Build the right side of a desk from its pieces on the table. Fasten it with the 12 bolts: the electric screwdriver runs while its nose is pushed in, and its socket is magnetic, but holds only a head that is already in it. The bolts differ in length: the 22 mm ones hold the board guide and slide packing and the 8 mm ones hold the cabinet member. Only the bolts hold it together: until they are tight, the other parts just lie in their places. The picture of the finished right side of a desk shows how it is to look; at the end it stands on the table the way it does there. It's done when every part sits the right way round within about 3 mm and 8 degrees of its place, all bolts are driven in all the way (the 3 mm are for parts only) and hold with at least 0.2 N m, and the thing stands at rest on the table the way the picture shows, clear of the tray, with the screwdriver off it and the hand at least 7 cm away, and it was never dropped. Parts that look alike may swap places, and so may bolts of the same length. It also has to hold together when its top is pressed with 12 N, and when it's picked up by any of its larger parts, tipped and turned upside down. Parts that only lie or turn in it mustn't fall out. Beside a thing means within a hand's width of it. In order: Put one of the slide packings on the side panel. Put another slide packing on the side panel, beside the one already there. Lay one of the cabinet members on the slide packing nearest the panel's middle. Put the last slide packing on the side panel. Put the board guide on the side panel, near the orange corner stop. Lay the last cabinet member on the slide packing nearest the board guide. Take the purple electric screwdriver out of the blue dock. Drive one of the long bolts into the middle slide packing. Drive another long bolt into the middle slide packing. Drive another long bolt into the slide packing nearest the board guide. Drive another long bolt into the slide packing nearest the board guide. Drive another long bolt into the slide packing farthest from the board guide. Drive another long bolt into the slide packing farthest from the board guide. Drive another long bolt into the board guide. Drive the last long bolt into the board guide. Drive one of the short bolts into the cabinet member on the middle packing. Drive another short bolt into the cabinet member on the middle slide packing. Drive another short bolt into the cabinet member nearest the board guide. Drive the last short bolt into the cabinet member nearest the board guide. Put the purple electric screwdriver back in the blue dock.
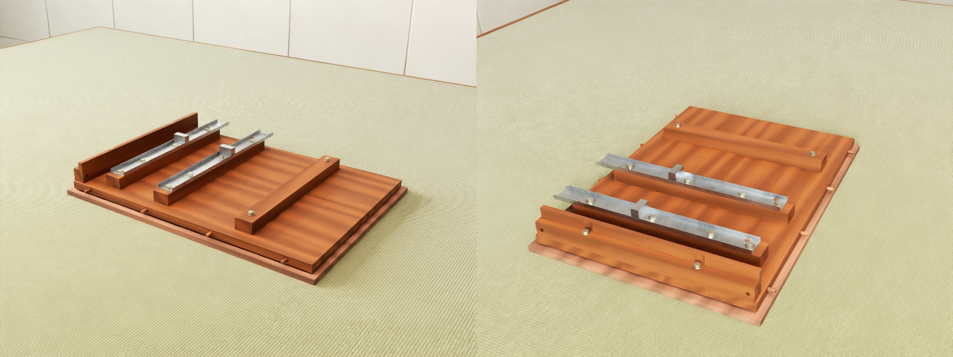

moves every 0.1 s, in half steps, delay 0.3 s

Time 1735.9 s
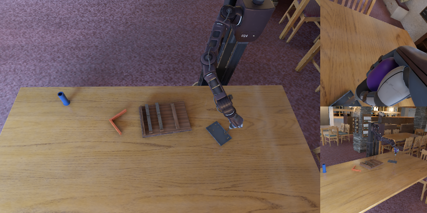C559 R609758376508599513583501444023t512521604i519555605m505557604r492536547l482535543e570705447

R502504510t501518495i499493498m500489496
R502504508
R504504504
R504502504
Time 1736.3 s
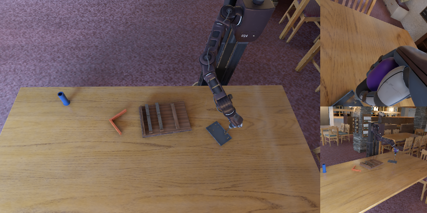C559 R609759378508599513583501444022t513521604i519555605m505557604r492536547l482535543e568706448

R504502502m500490496
hold
R502500502
R500500502
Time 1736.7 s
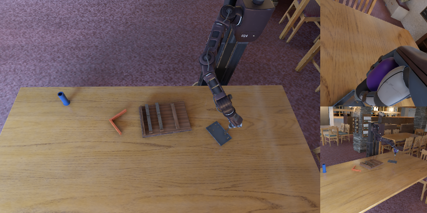C559 R609760378508599513583501444022t513521604i519555605m506557604r492536547l482535543e569707448

hold
R502500502
R502500502
R502496502
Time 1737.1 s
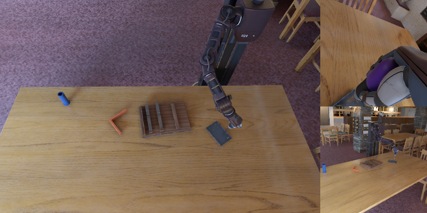C559 R609761378508599513583501444022t513521604i519555605m506557604r492536547l482535543e569707448

hold
hold
hold
hold
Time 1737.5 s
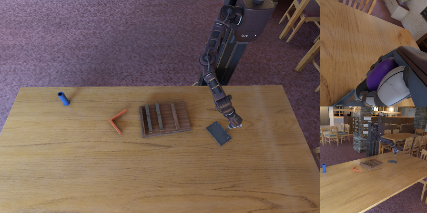C559 R609761378508599513583501444022t513521604i519555605m506557604r492536547l482535543e569707448

hold
hold
hold
hold
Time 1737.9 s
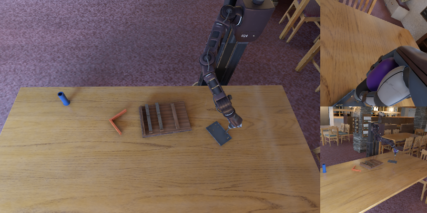C559 R609761378508599513583501444022t513521604i519555605m506557604r492536547l482535543e569707448

hold
hold
hold
hold
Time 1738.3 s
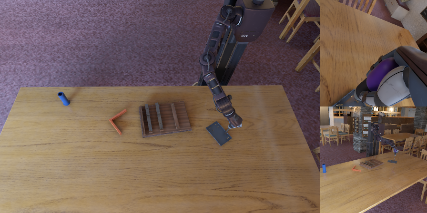C559 R609761378508599513583501444022t513521604i519555605m506557604r492536547l482535543e569707448

hold
hold
hold
hold
hold
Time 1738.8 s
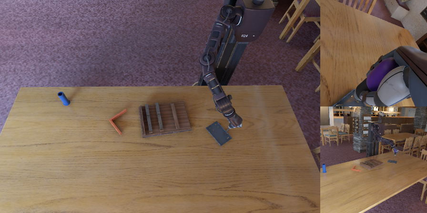C559 R609761378508599513583501444022t513521604i519555605m506557604r492536547l482535543e569707448

R500498502500506500500
R498498500500518500500t502518495
R498498500500530500500
R498496500500536500500
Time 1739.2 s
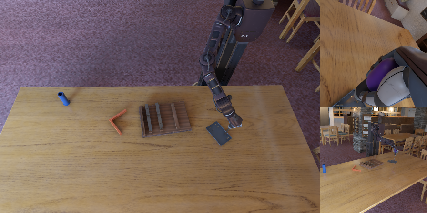C559 R609761378508599513582501443022t513521604i519555605m506557604r492536547l482535543e569707448

R498496502500538500500
R498496500500538500500
R500498502500538500500m499490496
R500496500500538500500
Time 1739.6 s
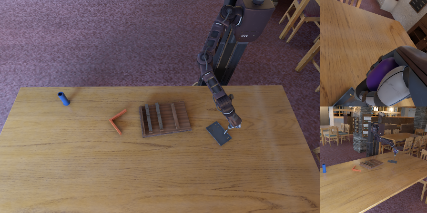C559 R608761377510599511570501429022t513521604i519555605m506556604r492536547l482535543e563707451

R500496504498538500500
R500496504498538500500t501518495
R500498502500538500500
R498496500500538500500e494494502
